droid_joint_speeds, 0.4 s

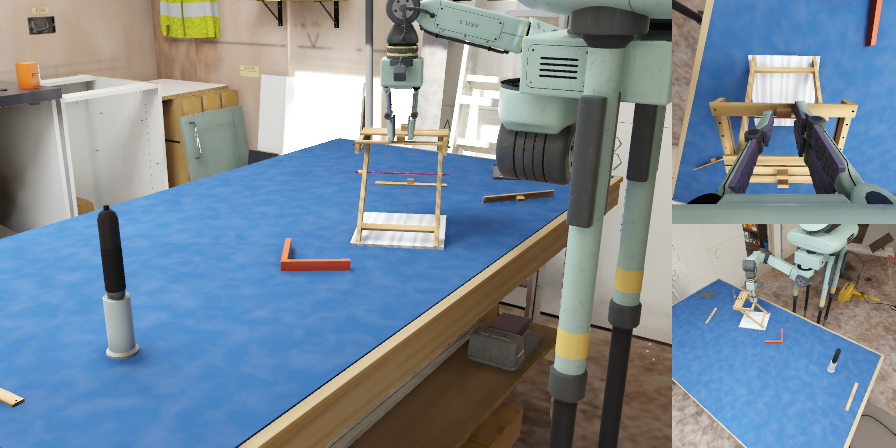R joints 86 104 -69 112 -69 104 -87, 595 -196 227, 0 0 -100, 89 46 0, 26. Torso joints 616. Base. Camera -184 1107 529, 56 -77 -32, -81 -59 -1

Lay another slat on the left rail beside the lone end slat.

[0.02, 0.13, -0.01, -0.07, 0.10, -0.04, -0.05, 0.78, 0.001, 0.000, 0.000, 0.000]
